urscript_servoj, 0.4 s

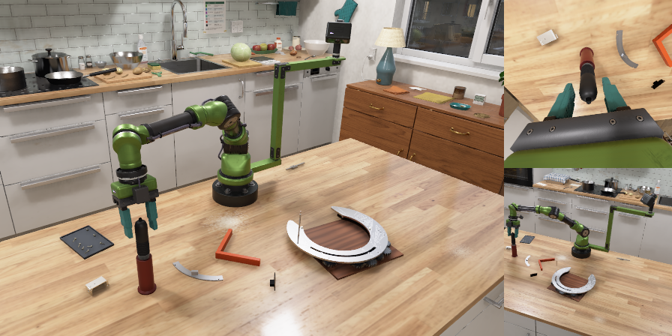R joints 39 51 -52 58 15 103 -114, 277 -480 188, 16 0 -99, 0 100 0, 52. Camera 1101 -796 747, -71 56 -42, 61 79 3
servoj([0.6847, 0.8822, -0.9145, 1.0076, 0.2649, 1.7922, -1.9950])
rq_move(114)

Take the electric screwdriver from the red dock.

servoj([0.6760, 0.8965, -0.9056, 1.0386, 0.2953, 1.7408, -1.9828])
